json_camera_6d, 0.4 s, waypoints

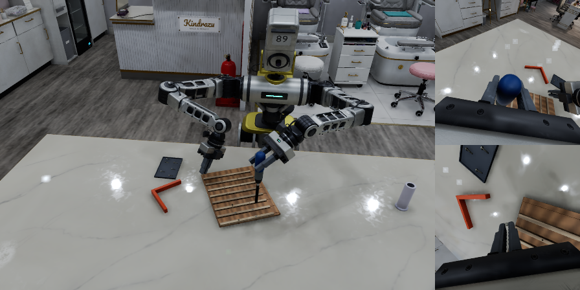R -58 107 1385, -37 88 28, 67 4 74, 6. L 129 64 1113, -80 60 5, -36 -53 77, 34. Base. Camera 940, 0 -82 -57
{"right": {"position": [-0.058, 0.107, 1.385], "rotation": [-0.643, -0.464, 0.609, 0.670, 0.043, 0.741], "gripper": 0.006}, "left": {"position": [0.129, 0.064, 1.113], "rotation": [-0.488, -0.596, -0.638, -0.358, -0.531, 0.768], "gripper": 0.034}, "base": [0.000, 0.000, 0.000]}

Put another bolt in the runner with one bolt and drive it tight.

{"right": {"position": [-0.023, 0.123, 1.360], "rotation": [-0.925, -0.320, 0.206, 0.262, -0.144, 0.954], "gripper": 0.000}, "left": {"position": [0.129, 0.063, 1.113], "rotation": [-0.487, -0.596, -0.639, -0.359, -0.531, 0.768], "gripper": 0.000}, "base": [0.000, 0.000, 0.000]}
